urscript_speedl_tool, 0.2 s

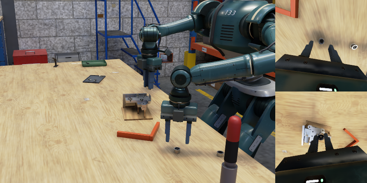R 50 374 1242, 0 100 0, 58 0 -81, 21. L 135 456 914, 0 100 0, 98 0 -19, 52. Base. Camera 1267, 0 31 95, 100 -1 0

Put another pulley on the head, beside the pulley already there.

speedl(in_tool([-0.012, 0.021, 0.091, 0.01, 0.01, -0.10]), a=5) # right
rq_move(255) # right
speedl(in_tool([0.000, 0.000, 0.000, 0.00, 0.00, 0.00]), a=5) # left
rq_move(134) # left
set_base([0.000, 0.000, 0.00])
